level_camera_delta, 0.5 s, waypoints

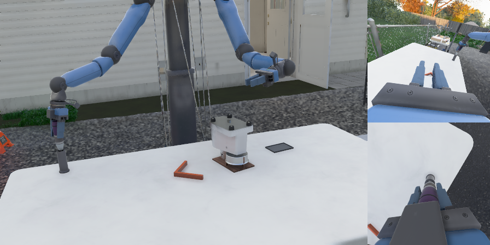R -603 537 1593, -13 98 -17, -76 1 64, 40. L 269 351 1600, -84 15 -52, -53 0 85, 23. Base. Camera 1480, -2 31 95, 100 6 0

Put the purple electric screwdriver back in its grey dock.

R500513501500500500461 L501500501500500500500 B500500500
